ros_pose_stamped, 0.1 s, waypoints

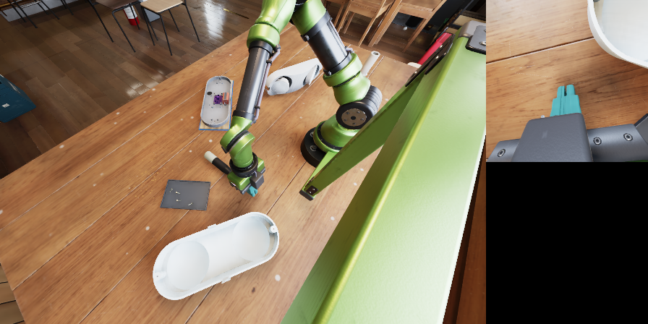R 103 309 39, -25 2 -97, 4 100 1, 2. Camera 21 451 527, 30 -36 -88, -77 -64 0
pose: {position: {x: 0.1035, y: 0.3093, z: 0.0392}, orientation: {x: -0.020, y: -0.992, z: -0.005, w: 0.124}}
gripper: {position: 0.0017}

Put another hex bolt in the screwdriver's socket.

pose: {position: {x: 0.0928, y: 0.3004, z: 0.0292}, orientation: {x: -0.007, y: -0.993, z: 0.000, w: 0.115}}
gripper: {position: 0.0000}
